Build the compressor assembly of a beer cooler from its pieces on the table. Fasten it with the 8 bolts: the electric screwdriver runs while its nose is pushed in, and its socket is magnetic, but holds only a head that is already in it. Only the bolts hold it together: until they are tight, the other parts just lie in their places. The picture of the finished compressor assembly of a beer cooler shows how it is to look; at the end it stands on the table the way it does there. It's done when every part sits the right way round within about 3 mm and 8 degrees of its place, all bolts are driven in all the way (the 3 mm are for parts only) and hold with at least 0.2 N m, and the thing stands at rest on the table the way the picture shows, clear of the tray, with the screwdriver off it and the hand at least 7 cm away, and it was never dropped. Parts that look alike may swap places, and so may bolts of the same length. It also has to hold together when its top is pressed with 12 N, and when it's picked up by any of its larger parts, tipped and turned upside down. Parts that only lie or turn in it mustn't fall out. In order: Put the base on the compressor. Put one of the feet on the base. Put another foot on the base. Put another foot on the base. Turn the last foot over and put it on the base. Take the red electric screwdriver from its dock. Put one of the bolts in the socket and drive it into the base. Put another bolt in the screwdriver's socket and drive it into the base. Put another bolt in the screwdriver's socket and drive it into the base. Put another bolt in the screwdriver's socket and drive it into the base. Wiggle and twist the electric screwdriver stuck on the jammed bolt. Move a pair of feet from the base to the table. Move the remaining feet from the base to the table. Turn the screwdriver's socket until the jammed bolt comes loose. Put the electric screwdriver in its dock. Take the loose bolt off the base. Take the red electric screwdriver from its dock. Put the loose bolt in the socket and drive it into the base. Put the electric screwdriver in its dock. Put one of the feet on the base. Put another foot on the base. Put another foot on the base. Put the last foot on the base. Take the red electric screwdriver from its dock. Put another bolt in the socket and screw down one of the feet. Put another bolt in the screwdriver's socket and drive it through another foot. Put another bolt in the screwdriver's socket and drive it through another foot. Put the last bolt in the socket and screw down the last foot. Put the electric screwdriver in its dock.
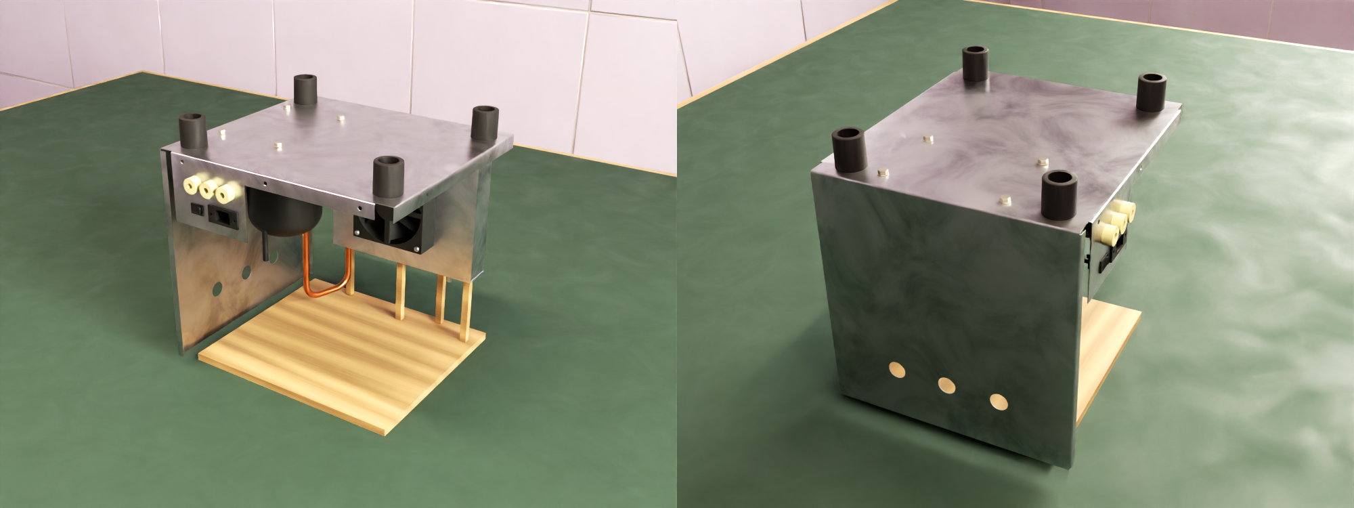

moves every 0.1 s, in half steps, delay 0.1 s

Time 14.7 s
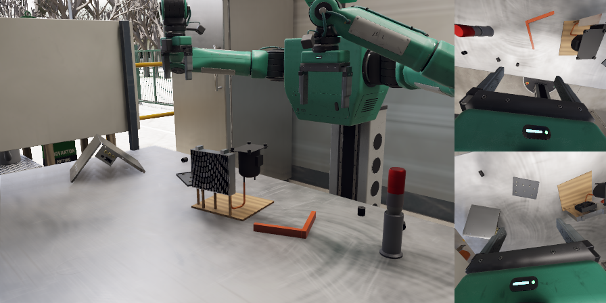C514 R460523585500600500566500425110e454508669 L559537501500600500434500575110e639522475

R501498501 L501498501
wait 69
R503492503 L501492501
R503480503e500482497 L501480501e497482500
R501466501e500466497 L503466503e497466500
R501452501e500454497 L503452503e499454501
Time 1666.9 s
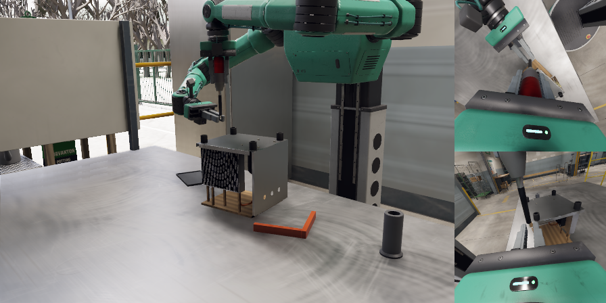C514 R494557582565518426425499434013e473524712 L494527582500600500600500492034e557482514

R495496507 L503490497
R491494514 L501486486
R488492519 L497486473
R486494518 L490488453
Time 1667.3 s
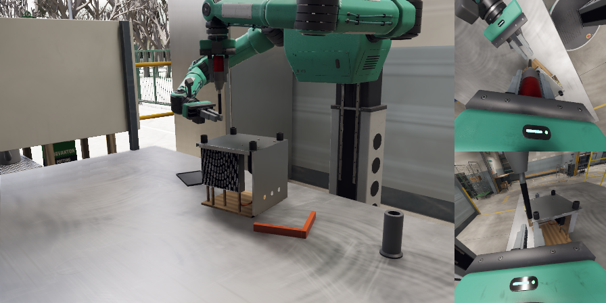C514 R492556585565518426425499434013e474523714 L493526579500600500600500492034e558481513

R492496512 L485492435
R494496500 L482498420
R496496487500496500500 L481504410
R493496468500490500500 L481508404
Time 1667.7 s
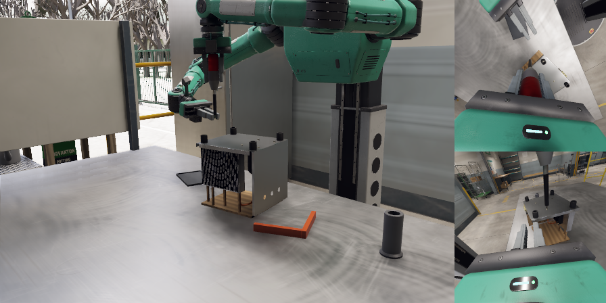C514 R490555585566518427426499433013e473523713 L489526563500600500600500492034e563481507

R486494451500484500540 L481508404
R477492432500478500540 L481508410
R473492419500474500540 L483510418
R474490411500472500527 L487512434
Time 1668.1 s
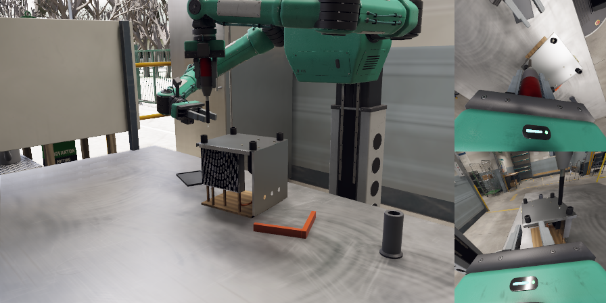C514 R485554571577517438437500422055e468529693 L484529544500600501600500492034e568482502

R475492409501472501500e477506351 L490514453
R474490411501472501500 L496514474
R471486413500470500500 L501512489
R473488422500474500500 L503508497
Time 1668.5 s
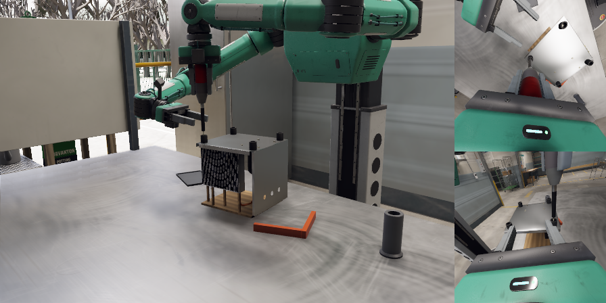C514 R477552550590516459459500409064e465529661 L482533536500600500600500492034e569483501

R478490434500480503500 L504504502
R486494454500486503500 L505500503
R492494473500490500500
R496496487
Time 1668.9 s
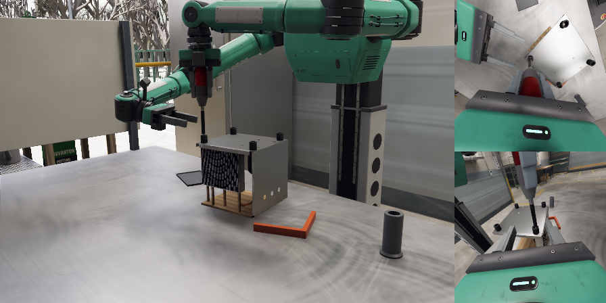C514 R473551541593517469468500405064e468525639 L482534536500600500600500492034e569484501

hold
hold
hold
hold
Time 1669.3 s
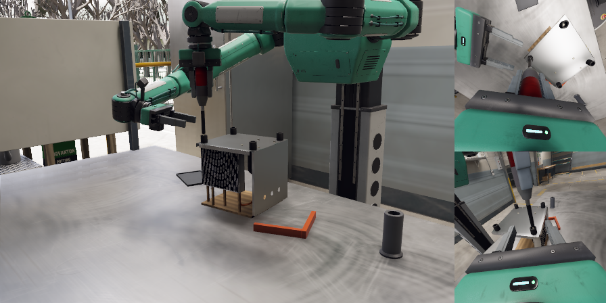C514 R473551540593517468468500405064e468524637 L482533536500600500600500492034e569484501

hold
hold
L503496500
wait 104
L504498502
L504500502
L504502502
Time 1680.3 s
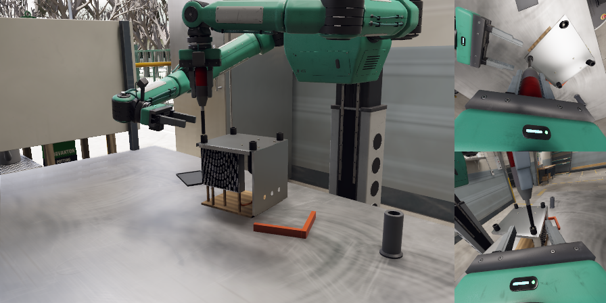C514 R473551540593517468468500405064e468524637 L482534537500600500600500492034e569484501

L504502502
hold
L503500500
hold
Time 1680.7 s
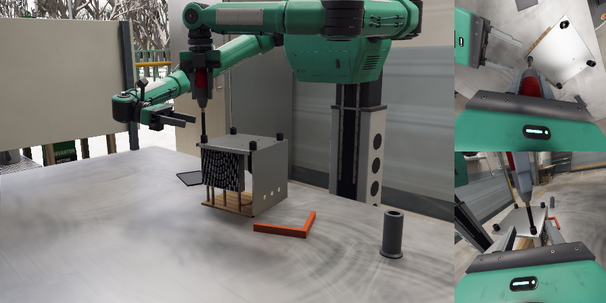C514 R473551540593517468468500405064e468524637 L482535537500600500600500492034e569485501

hold
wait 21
R504500502 L503498500
R504504502 L503502500
R503504500 L504504502
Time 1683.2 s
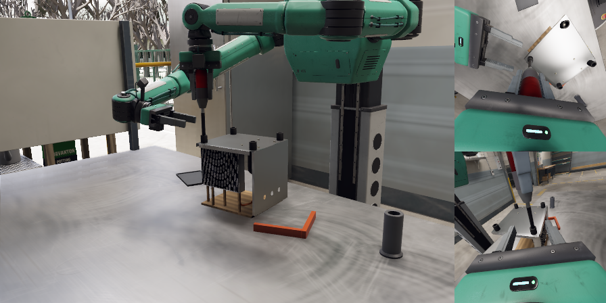C514 R473552540593517468468500405064e468525637 L482535537500600500600500492034e569485501

hold
hold
hold
hold
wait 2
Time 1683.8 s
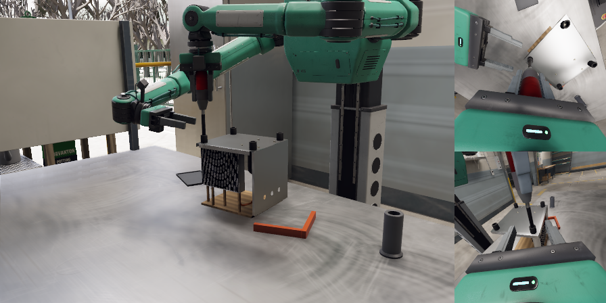C514 R473552540593517468468500405064e469525637 L482536537500600500600500492034e569485501

hold
hold
hold
hold
hold
L503496500
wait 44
L503498500
L506498500
L506498500
L506498500
hold
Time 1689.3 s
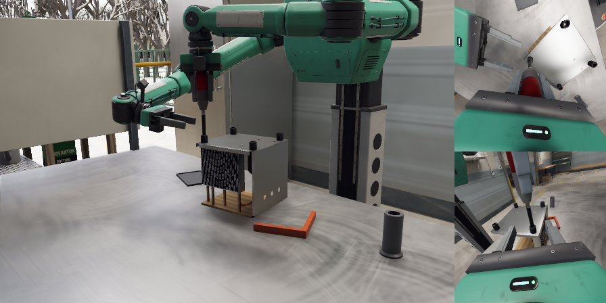C514 R473552540593517468468500405064e469525637 L483537537500600500600500492034e569486501

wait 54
L503498503
hold
hold
L503496500
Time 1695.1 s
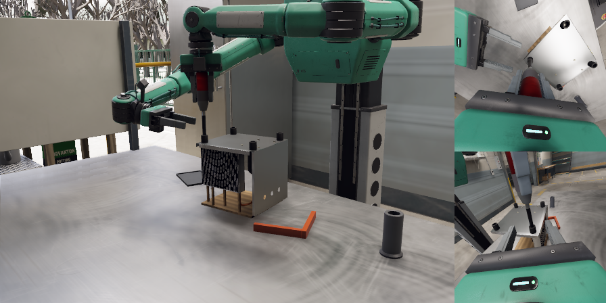C514 R473552540593517468468500405064e469525637 L483537537500600500600500492034e569486501

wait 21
R504498502
R504500502 L503500500
R504504502 L503502500
L503502500
hold
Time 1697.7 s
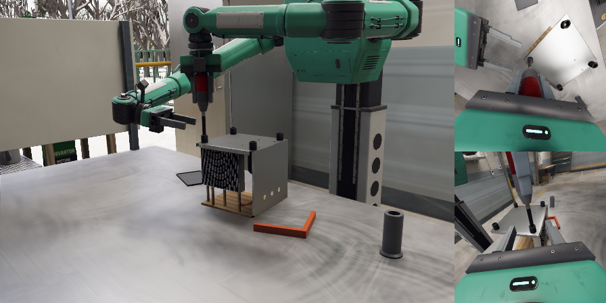C514 R473553540593517468468500405064e469525637 L483537537500600500600500492034e569486501

hold
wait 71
R503500500
R503504500e501508489 L503504500
R504508502 L503510500
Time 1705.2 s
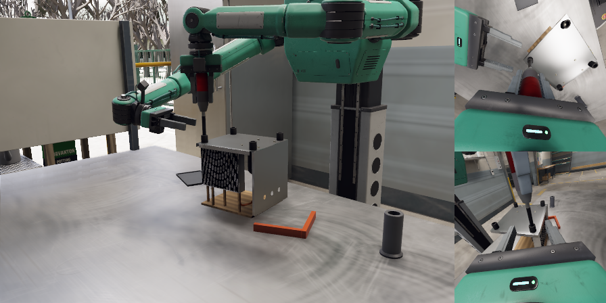C514 R473554540593517468468500405064e469526637 L483538537500600500600500492034e569487501

R501508501 L503512500
hold
hold
hold
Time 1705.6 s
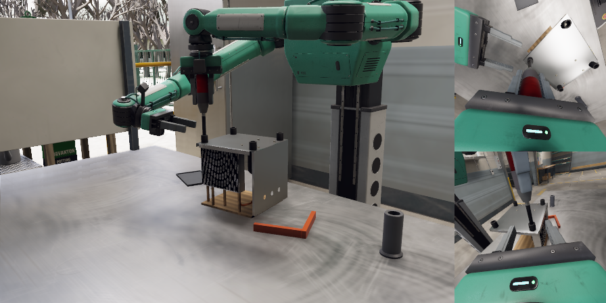C514 R473555540593517468468500405064e469526636 L483538537500600500600500492034e569487501

hold
hold
hold
hold
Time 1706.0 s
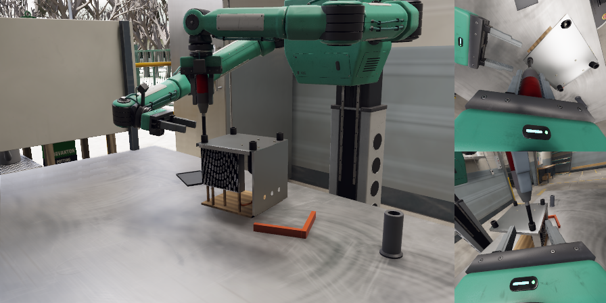C514 R473555540593517468468500405064e469526636 L483538537500600500600500492034e569487501

hold
hold
hold
hold
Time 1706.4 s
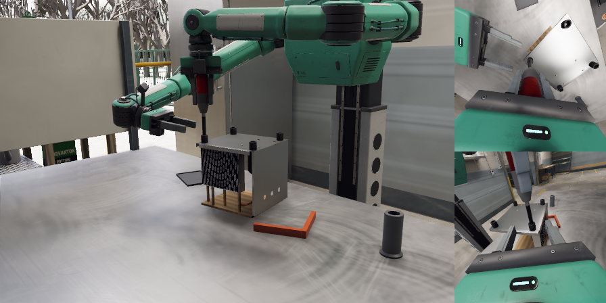C514 R473555540593517468468500405064e469526636 L483539537500600500600500492034e569487501

hold
hold
hold
hold
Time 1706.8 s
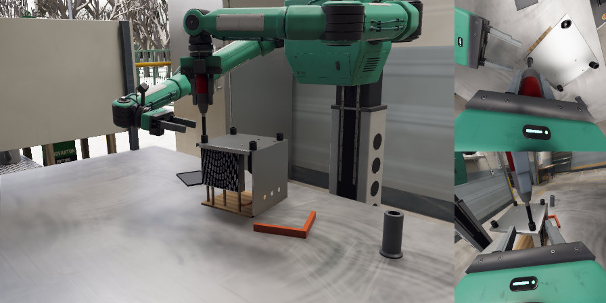C514 R473555540593517468468500405064e469526636 L483539537500600500600500492034e569487501

hold
hold
R504498502
hold
